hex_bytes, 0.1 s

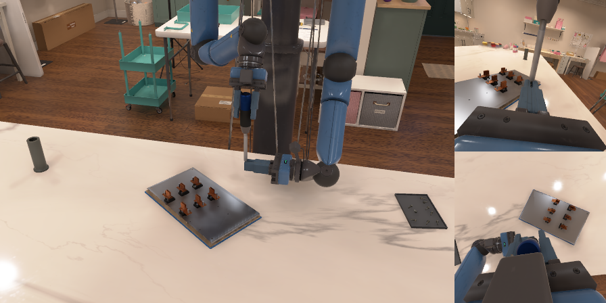R 48 485 995, -10 86 -49, -97 2 23, 35. L 63 655 1003, -97 1 23, 23 0 97, 3. Camera 747, 0 52 85, 100 0 0

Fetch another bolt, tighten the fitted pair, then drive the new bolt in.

80B8007E9800800800FEE800800800800800800F05
